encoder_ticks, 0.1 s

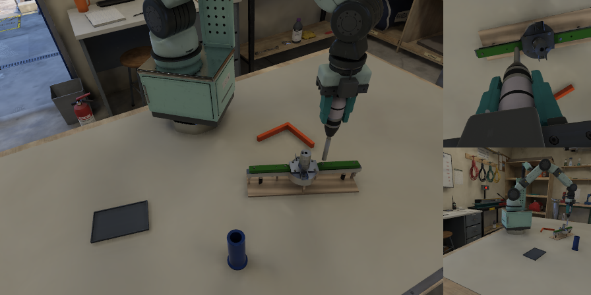R joints -65 39 5 91 -4 50 53, 198 463 239, 0 0 -100, 32 -95 0, 37. Camera 799 422 670, -68 -28 -68, -32 94 -7
1309,2491,2100,3085,2007,2617,2646,37

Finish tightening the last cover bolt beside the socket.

1308,2492,2100,3091,2007,2611,2648,27
